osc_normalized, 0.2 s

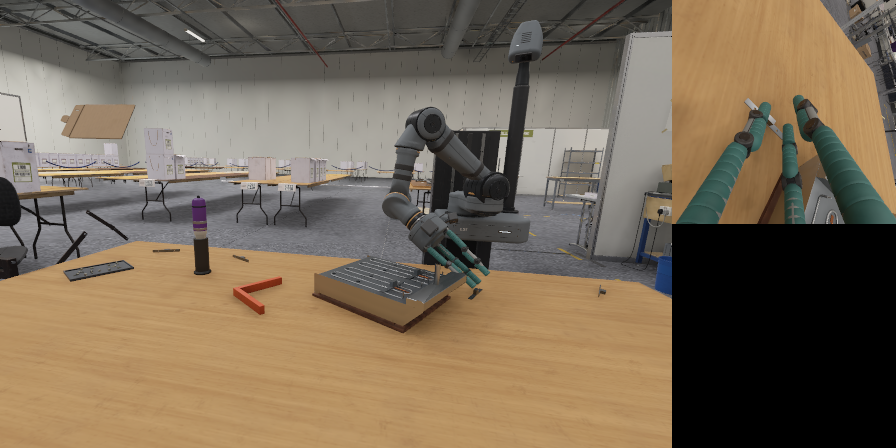R 461 -42 805, 42 72 -56, 21 52 83, 37. Base. Camera 1293 -252 1086, -96 -19 -19, -19 98 2

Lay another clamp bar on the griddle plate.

[-0.001, -0.001, 0.011, -0.205, 0.039, 0.052, 0.04, 0.000, 0.000, 0.000]
